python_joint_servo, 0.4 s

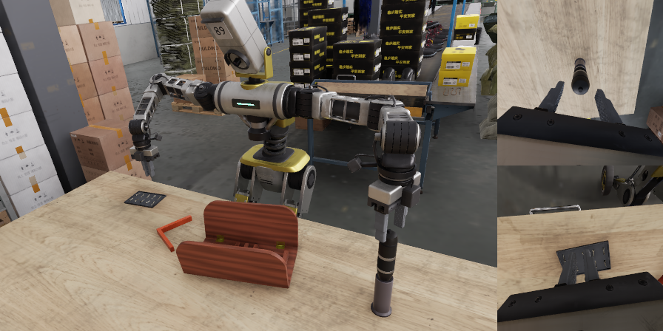R joints 55 102 -77 125 -97 68 15, 266 -422 855, 0 0 -100, -17 99 0, 14. L joints 98 67 -87 55 -94 101 -123, 453 571 1005, 0 0 -100, -94 34 0, 59. Torso joints 388. Base. Camera 1087 664 1462, -74 -52 -43, -53 84 -10
right.servo_j([0.962, 1.788, -1.348, 2.187, -1.688, 1.195, 0.266])
right.gripper.move(0.014)
left.servo_j([1.715, 1.176, -1.519, 0.960, -1.633, 1.758, -2.141])
left.gripper.move(0.059)
torso.move(0.388)
base.move(0.000, 0.000, 0.000)

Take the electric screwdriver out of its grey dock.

left.servo_j([1.586, 1.203, -1.529, 1.002, -1.597, 1.617, -2.122])
left.gripper.move(0.055)
